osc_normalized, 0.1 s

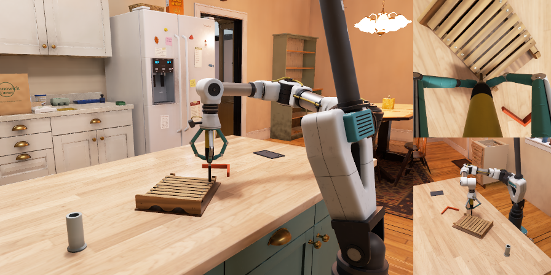R 573 -36 97, 2 2 -100, 73 -68 0, 20, tips 0 -17 166, 14 7 166, -15 7 166. Base. Camera -217 821 446, 67 -72 -20, -73 -68 -1

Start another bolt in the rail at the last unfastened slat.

[0.010, 0.001, -0.003, 0.014, 0.045, 0.001, 0.95, 0.000, -0.006, 0.006, 0.000, 0.000, 0.000, 0.000, 0.000, 0.000, 0.000, 0.000, 0.000]
